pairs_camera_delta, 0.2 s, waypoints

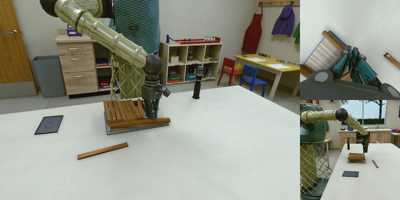R 6 66 840, -2 89 45, -72 30 -63, 5. Base. Camera 517, 2 -89 -45

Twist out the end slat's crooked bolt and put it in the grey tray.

position x=+1 y=+0 z=+0 rotation rx=-0.1 ry=+0.1 rz=-0.2 grip=-5 | base forward=+0 left=+0 turn_left=+0.0
